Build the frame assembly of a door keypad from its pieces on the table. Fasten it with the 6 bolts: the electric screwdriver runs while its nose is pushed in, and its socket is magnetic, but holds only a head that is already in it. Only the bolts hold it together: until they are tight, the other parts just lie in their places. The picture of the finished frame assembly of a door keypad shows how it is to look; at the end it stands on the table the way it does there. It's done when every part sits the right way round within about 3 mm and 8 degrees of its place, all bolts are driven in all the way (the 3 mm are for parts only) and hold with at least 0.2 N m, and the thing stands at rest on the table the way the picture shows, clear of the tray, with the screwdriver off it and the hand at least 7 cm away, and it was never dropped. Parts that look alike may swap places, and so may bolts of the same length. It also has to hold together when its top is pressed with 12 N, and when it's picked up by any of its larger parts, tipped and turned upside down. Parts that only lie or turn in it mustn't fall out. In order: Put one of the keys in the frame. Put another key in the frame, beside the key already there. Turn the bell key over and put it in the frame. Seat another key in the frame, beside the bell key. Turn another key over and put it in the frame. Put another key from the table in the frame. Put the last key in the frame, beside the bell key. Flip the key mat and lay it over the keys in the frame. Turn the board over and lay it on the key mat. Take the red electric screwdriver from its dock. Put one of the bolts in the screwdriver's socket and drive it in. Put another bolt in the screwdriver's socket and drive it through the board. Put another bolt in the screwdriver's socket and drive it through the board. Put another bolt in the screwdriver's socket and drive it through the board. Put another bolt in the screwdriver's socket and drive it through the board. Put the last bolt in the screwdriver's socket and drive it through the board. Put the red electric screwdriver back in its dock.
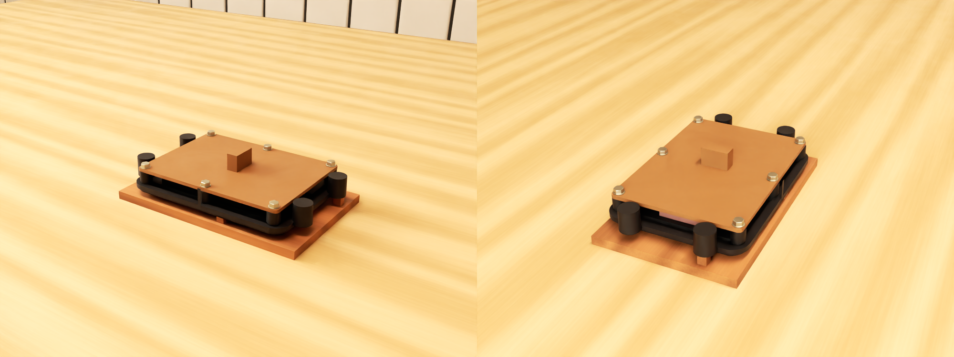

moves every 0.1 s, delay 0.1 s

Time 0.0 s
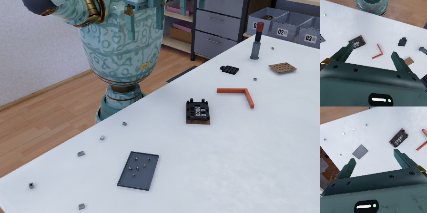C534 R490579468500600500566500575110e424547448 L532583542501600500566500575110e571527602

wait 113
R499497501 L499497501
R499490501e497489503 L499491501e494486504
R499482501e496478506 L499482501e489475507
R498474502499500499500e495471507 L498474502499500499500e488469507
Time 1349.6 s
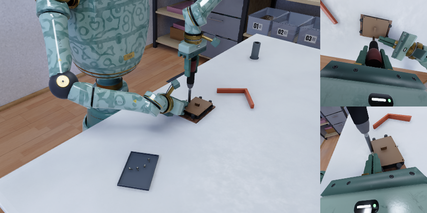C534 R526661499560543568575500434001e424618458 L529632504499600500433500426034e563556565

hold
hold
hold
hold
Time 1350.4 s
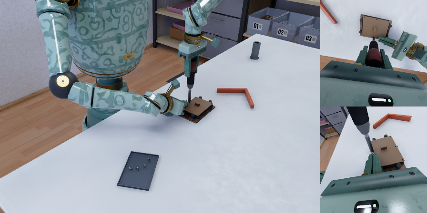C534 R526661499560543568575500434001e424618458 L529632504499600500433500426034e563557565

hold
hold
L500504501
hold
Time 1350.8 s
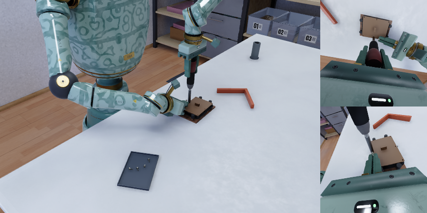C534 R526661499560543568575500434001e424618458 L529632504499600500433500426034e563557565

hold
hold
hold
hold
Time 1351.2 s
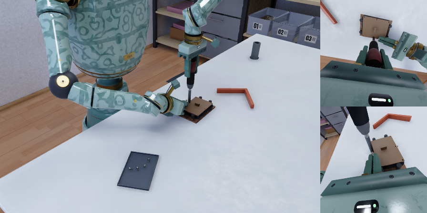C534 R526661499560543568575500434001e424618458 L529632504499600500433500426034e563557565

hold
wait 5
Le501515503
hold
hold
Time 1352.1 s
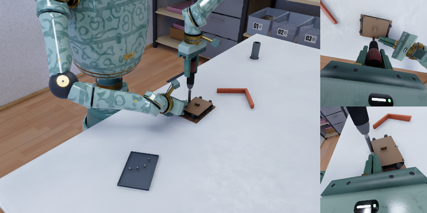C534 R526661499560543568575500434001e424617459 L529632504500600500433500426034e563559566

hold
hold
hold
hold
hold
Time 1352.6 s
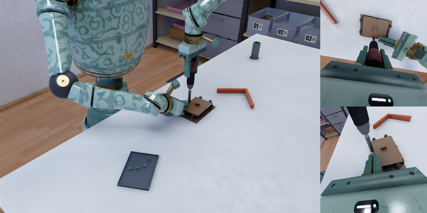C534 R526661499560543568575500434001e424617459 L529632504499600500433500426034e563560566

hold
hold
hold
hold
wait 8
